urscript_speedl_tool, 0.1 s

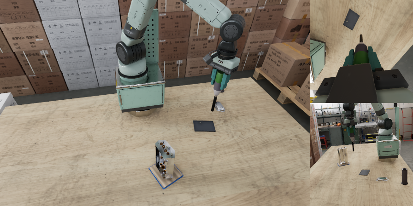R 255 447 640, 0 100 0, 64 0 -77, 35. Camera 800, -1 65 76, 100 1 0

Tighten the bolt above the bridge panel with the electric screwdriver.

speedl(in_tool([-0.231, 0.029, -0.022, 0.01, 0.02, 0.15]), a=5)
rq_move(254)
